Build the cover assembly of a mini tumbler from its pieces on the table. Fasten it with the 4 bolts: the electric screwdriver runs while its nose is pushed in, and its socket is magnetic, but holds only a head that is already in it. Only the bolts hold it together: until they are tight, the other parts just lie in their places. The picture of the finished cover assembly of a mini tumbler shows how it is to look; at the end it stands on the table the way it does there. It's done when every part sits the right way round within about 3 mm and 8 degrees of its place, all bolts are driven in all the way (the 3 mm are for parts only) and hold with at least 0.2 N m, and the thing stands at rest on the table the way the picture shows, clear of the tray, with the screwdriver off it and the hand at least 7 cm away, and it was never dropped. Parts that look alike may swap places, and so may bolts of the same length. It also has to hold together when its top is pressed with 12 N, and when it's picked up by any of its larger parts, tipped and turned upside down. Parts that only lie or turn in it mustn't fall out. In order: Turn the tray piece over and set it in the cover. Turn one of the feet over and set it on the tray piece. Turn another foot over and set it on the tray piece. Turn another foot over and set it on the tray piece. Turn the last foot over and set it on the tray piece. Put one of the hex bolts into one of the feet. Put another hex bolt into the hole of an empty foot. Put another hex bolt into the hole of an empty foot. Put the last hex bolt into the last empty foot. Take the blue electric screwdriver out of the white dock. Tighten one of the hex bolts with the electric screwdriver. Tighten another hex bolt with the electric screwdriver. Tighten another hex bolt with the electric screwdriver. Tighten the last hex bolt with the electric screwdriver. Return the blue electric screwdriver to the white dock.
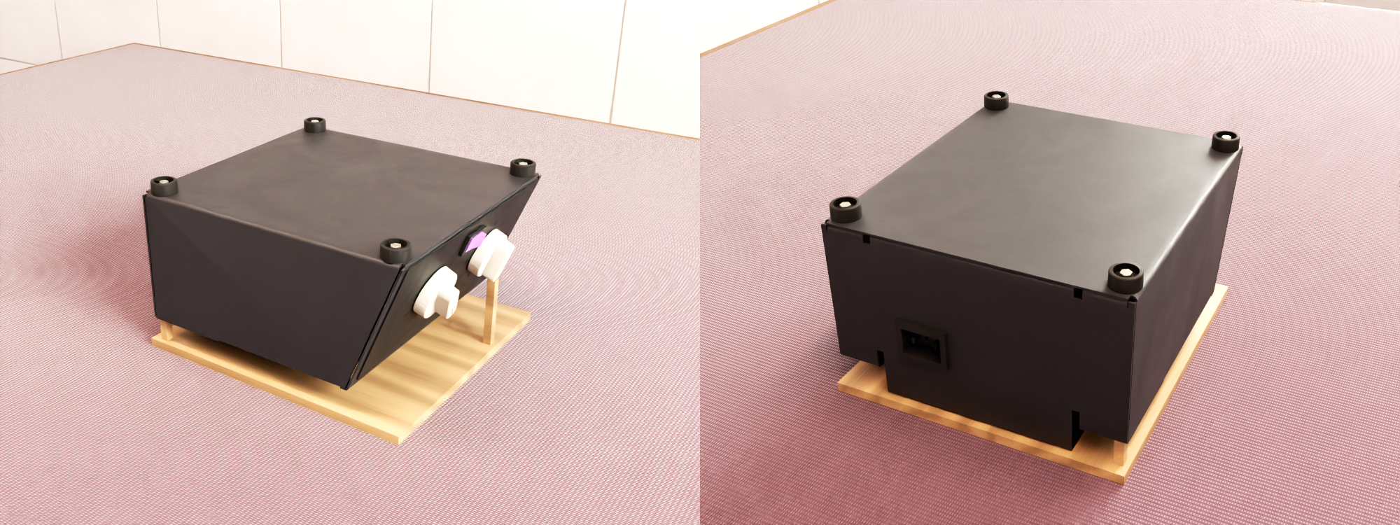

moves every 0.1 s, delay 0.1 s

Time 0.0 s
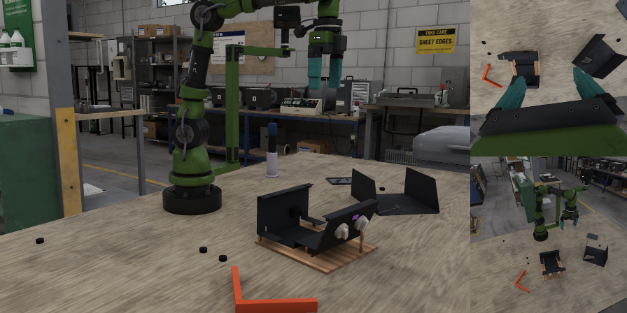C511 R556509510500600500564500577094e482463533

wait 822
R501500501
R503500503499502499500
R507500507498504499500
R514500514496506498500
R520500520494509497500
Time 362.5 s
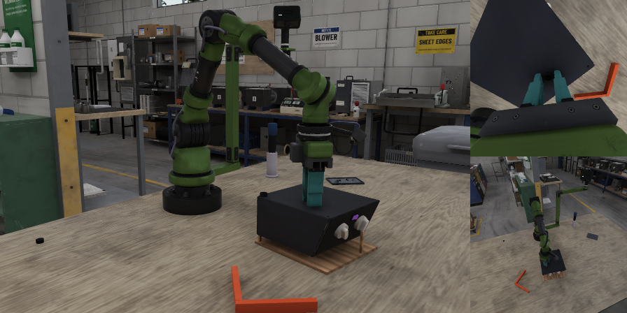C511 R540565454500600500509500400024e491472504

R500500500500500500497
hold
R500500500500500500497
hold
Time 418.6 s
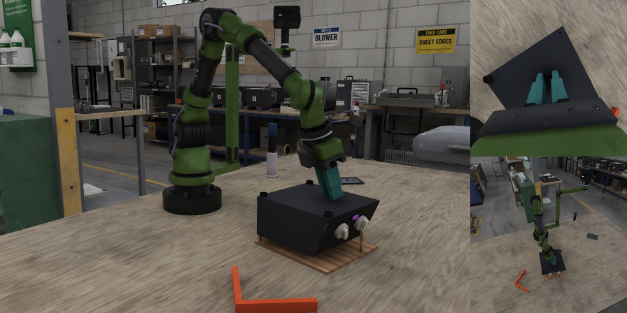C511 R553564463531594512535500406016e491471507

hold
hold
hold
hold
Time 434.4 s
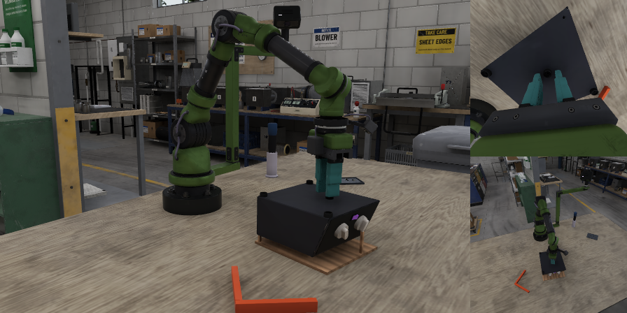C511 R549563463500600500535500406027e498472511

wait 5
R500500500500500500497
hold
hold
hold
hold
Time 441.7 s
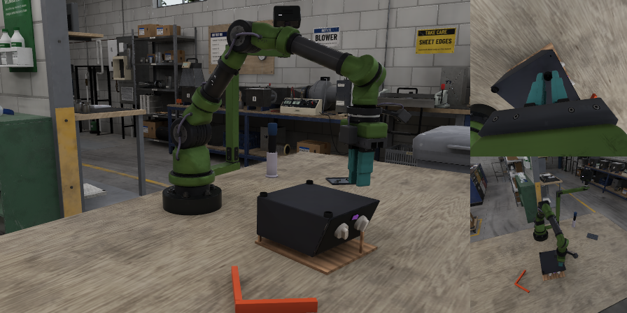C511 R567558461499600500535501406016e508479507

R505506499
hold
hold
hold
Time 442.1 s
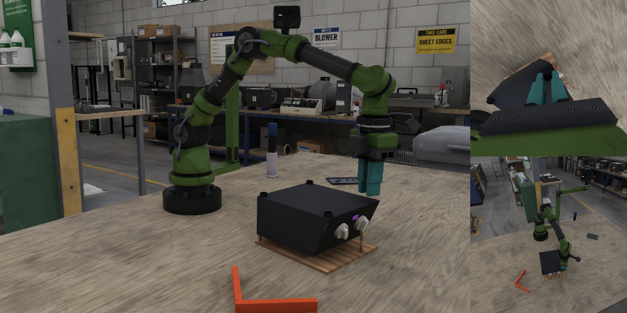C511 R571562461500600500535500406016e511482505

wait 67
R502503501
R505507502499500500500
R507509502
R505506501
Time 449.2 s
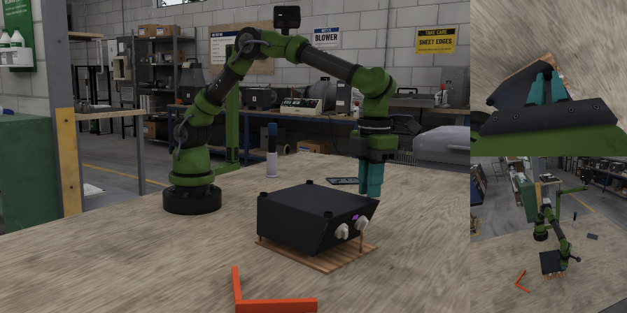C511 R572563461500600500535500406016e512482506

hold
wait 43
R500500500500500500510
hold
hold
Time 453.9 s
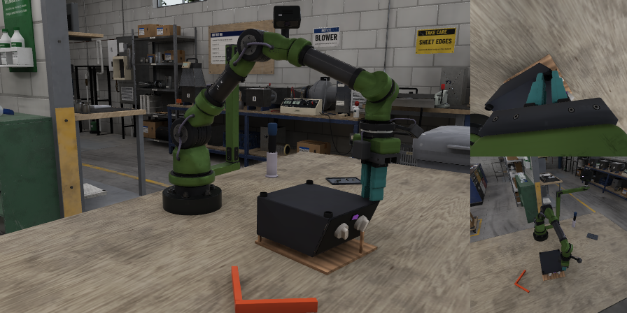C511 R573565461500600499535499406016e513483505

hold
hold
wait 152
R500495500
R500484500
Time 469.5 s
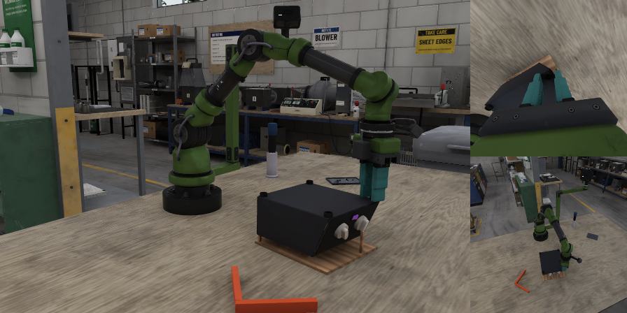C511 R573565461500600499535499406026e513483505

R503479503499497498497
R507482509497492495500
R511488514496487493500
R512491517495485492497
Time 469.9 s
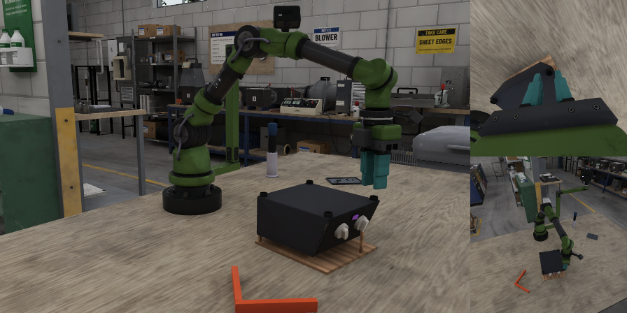C511 R574558463503600497540496408024e511480508

R513493518495485491500
R513493517495485491497
R513493517495484491500
R512492518495484491497
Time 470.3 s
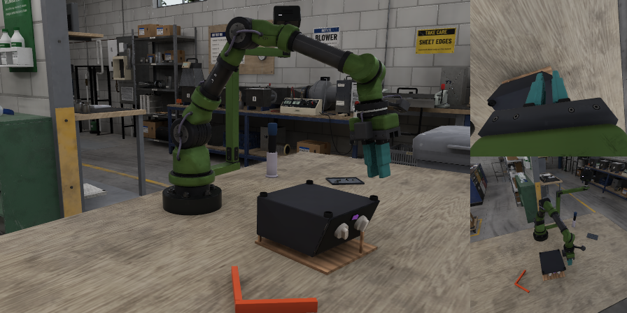C511 R580554470517598492558483420018e506475512

R512492518496485492500
R513493518496485492497
R513493518495485491500
R513493518495485491500
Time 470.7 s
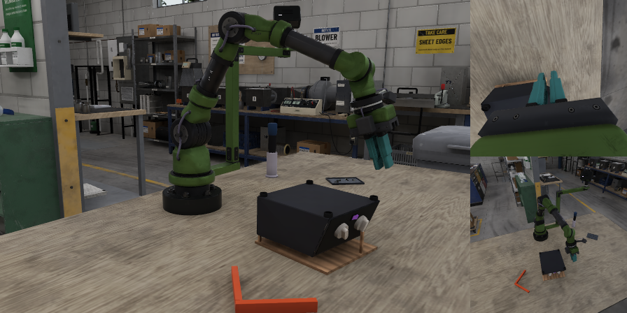C511 R585551478532594491572470437012e501471516

R513492518495485491500
R513492518495484491500
R513492518495484491500
R512492519496485491500
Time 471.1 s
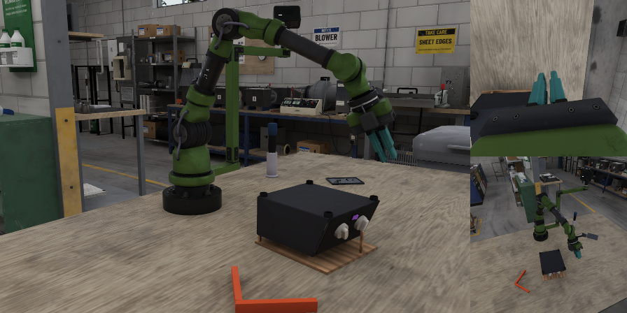C511 R591548486546589493579456458012e497469517

R512491519496485491500
R512492519495485491500
R512493519495485491500
R512492519495484492500
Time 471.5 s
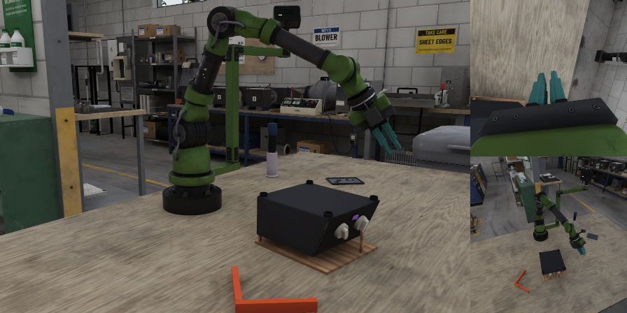C511 R596544494558581499580443480012e494468517

R512492519495484492500
R512493519496484491500
R512493520496485491500
R512493520495485491500
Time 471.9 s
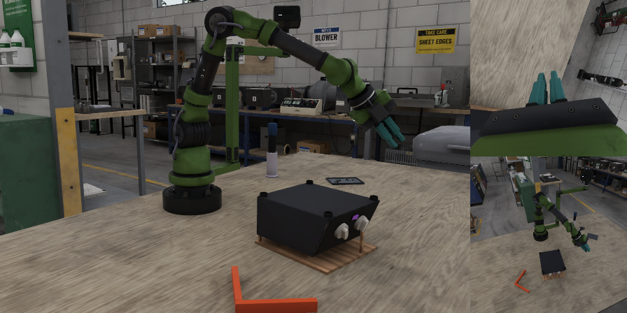C511 R601541503567573509573432503012e493469514

R511493520495484491500
R511492520495484491500
R511492520495485491500
R510493520495485491500
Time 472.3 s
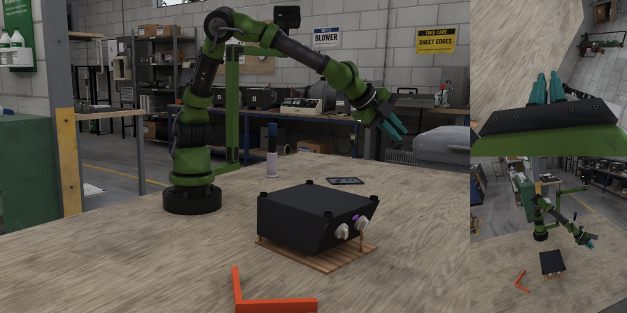C511 R606538511573565520561424524012e492471508

R509494521496484491500
R508496521496484491500
R507498521495485491500
R506499522495485491500
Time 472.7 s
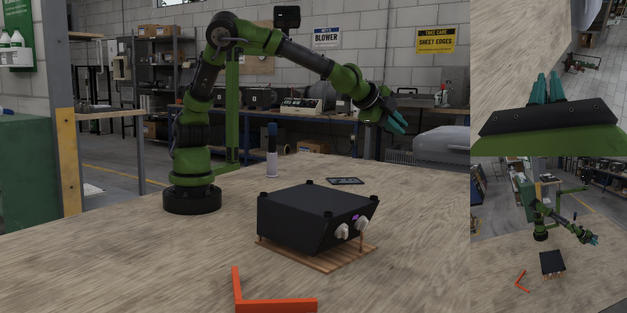C511 R610535520575557533542420542012e494476499

R505500523495485491500
R504502522495484491500
R503504523496484491500
R502506524496485492500
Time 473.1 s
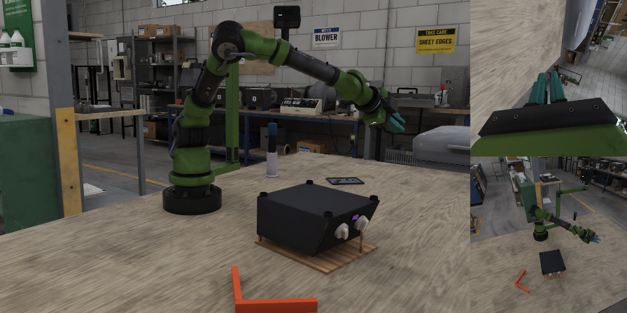C511 R612535530574550546520419556012e497483490

R501507524495485492500
R499508524495484491500
R498510524495484491500
R498512525495485491500
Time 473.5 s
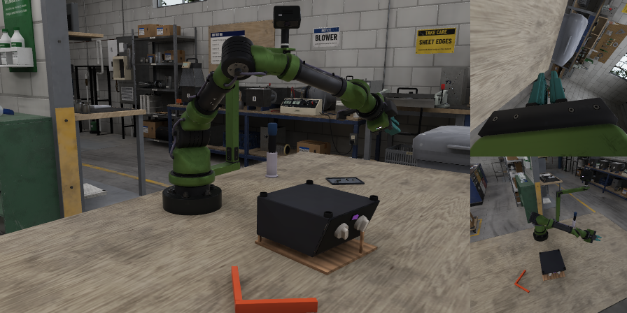C511 R613538540567544559496423563012e502493484

R498513525495485491500
R497512524496484491500
R498512524496484492500
R498512524495485492500
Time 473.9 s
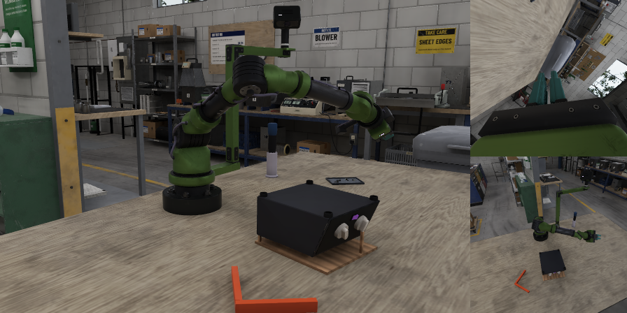C511 R612543551558540571470430564012e509503480

R497512525495485491500
R497512524495485491500
R497513524495485491500
R497513523495485491500
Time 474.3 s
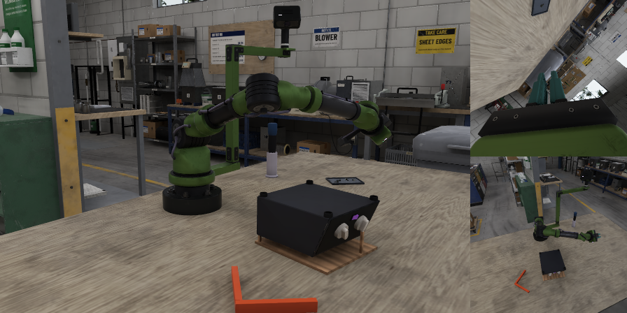C511 R611549561546539580447440560012e516511481

R497513522495485492500
R497513523495484492500
R497513523495484491500
R497512523495485491500
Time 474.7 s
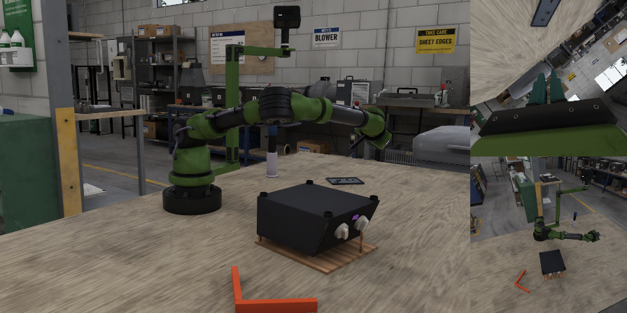C511 R609554571531541586427452549012e524518485

R497512523495485491500
R497514523495485491500
R497513523495485492500
R497513523495485492500
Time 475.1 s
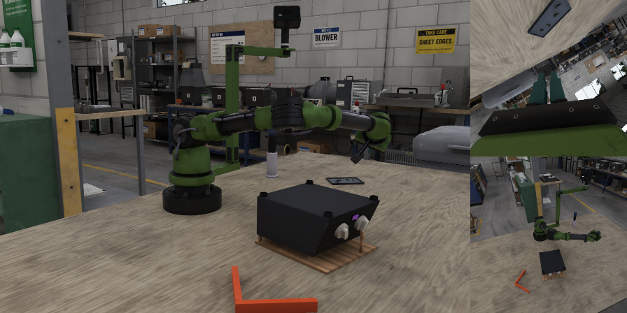C511 R608560581517544588412466533012e532523493

R497513522495485491500
R497514522495485491500
R497514522495485491500
R497513521495484491500
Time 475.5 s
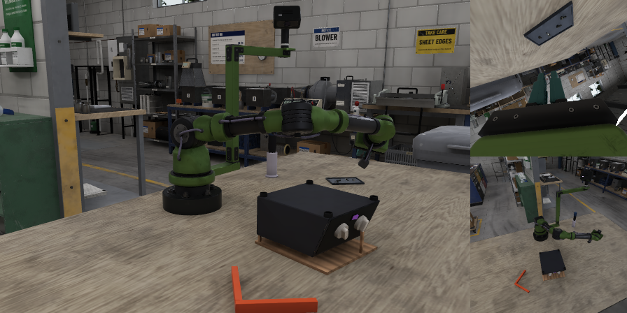C511 R607566591502549587403480514012e539527503

R498513521495484491500
R498514522495485491500
R498515520496486492500
R498517517496488493500
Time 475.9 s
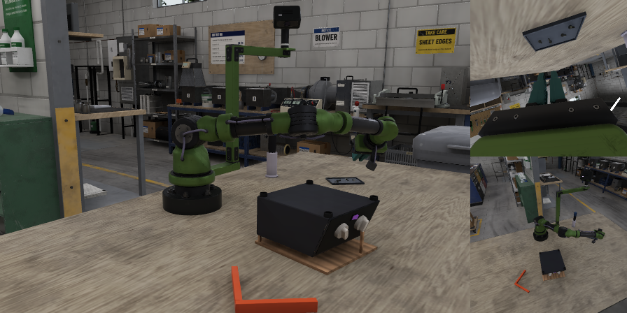C511 R606572600489556582401493491012e544530516

R499518512497492495500
R500517506
R500513501
R500506500500500500500
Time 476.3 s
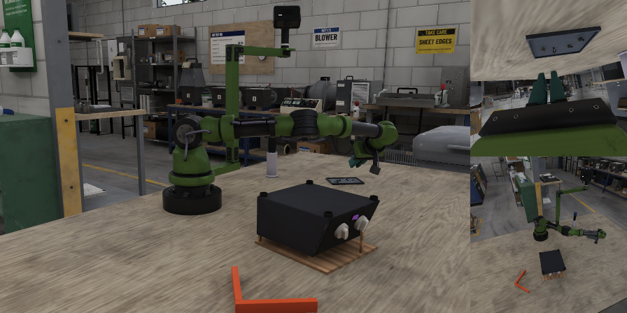C511 R605579606483560578402500479012e546533525

hold
hold
hold
hold
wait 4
